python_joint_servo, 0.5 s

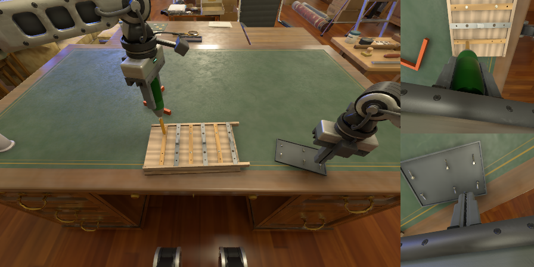R joints 59 76 -73 114 -102 82 58, 368 -346 50, 0 0 -100, -34 -94 0, 2. L joints 96 32 -90 92 -85 93 -42, 472 120 183, 0 0 -100, -98 21 0, 38. Torso joints 354. Base. Head 0 50. Camera 117 0 463, 64 0 -77, 0 -100 0
right.servo_j([1.032, 1.319, -1.268, 1.987, -1.775, 1.428, 1.013])
right.gripper.move(0.002)
left.servo_j([1.672, 0.550, -1.566, 1.600, -1.482, 1.624, -0.728])
left.gripper.move(0.038)
torso.move(0.354)
base.move(0.000, 0.000, 0.000)
head.move(-0.002, 0.872)

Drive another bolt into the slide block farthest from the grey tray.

right.servo_j([1.088, 1.294, -1.249, 2.079, -1.755, 1.412, 0.937])
right.gripper.move(0.000)
left.servo_j([1.660, 0.551, -1.572, 1.603, -1.493, 1.612, -0.726])
left.gripper.move(0.000)
head.move(-0.001, 0.872)
